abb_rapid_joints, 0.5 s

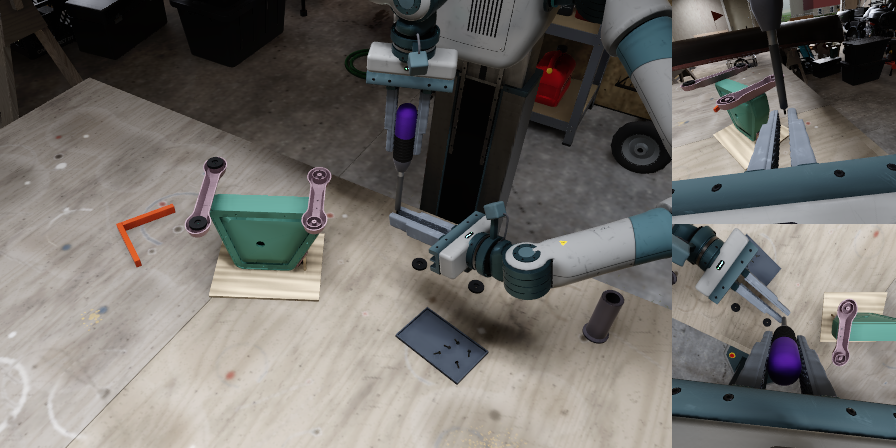R joints 109 8 -96 100 -72 84 -112, 516 70 365, 0 0 -100, 36 -93 0, 33. L joints 54 49 -75 96 -33 56 -94, 522 81 206, -22 -95 -22, -97 22 0, 12. Torso joints 758. Base. Camera 1266 409 976, -61 -38 -70, -53 85 0
T_ROB_R: MoveAbsJ [109.4,8.1,-96.2,99.7,-71.7,83.5,-111.5], vmax, fine, tool0;
T_ROB_R: g_MoveTo 33.2;
T_ROB_L: MoveAbsJ [54.4,48.7,-75.4,95.5,-33.2,55.6,-93.9], vmax, fine, tool0;
T_ROB_L: g_MoveTo 12.2;
Set_torso [758.3];
Set_base [0.0,0.0,0.0];

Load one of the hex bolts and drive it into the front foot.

T_ROB_R: MoveAbsJ [110.1,8.8,-95.7,99.7,-71.0,84.3,-112.1], vmax, fine, tool0;
T_ROB_R: g_MoveTo 23.1;
T_ROB_L: MoveAbsJ [55.1,49.6,-75.9,94.2,-32.9,57.4,-92.1], vmax, fine, tool0;
T_ROB_L: g_MoveTo 8.2;
Set_base [0.0,-0.1,0.0];
